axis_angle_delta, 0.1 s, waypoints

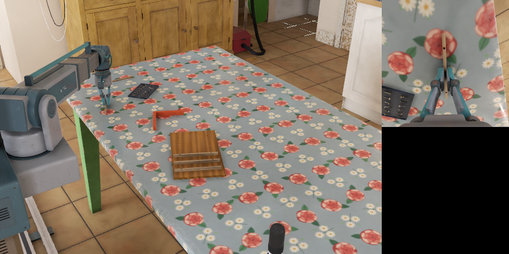R 473 512 23, 0 0 -100, -91 42 0, 5. Base. Camera -121 -1232 914, 44 75 -50, 86 -52 -2

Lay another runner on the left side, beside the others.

position: 0.5 -1.5 2.4; rotation: 0.03 0.00 -1.00 0.5; gripper: 0.0
base: 0.0 0.0 0.0
